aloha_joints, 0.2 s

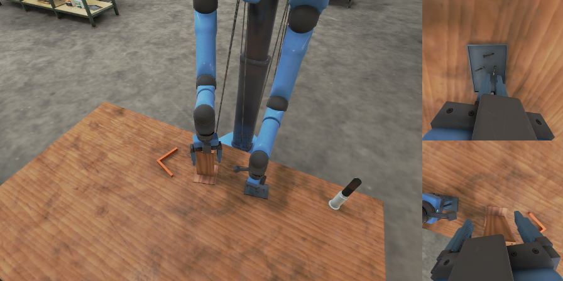R joints -26 36 78 0 -104 -7, 607 38 984, 15 9 -99, 54 -84 1, 94. L joints 3 17 72 0 -88 88, 533 245 781, 2 4 -100, 100 1 2, 13. Torso joints 723. Base. Camera 1073 289 1724, -59 -29 -76, -43 90 -1
[0.050, 0.293, 1.250, -0.005, -1.544, 1.530, 0.14, -0.447, 0.622, 1.354, 0.004, -1.809, -0.122, 1.00, 0.723, 0.000, 0.000, 0.000]

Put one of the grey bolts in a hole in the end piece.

[0.059, 0.291, 1.270, -0.005, -1.564, 1.546, 0.14, -0.447, 0.622, 1.354, 0.004, -1.809, -0.122, 1.00, 0.723, 0.000, 0.000, 0.000]
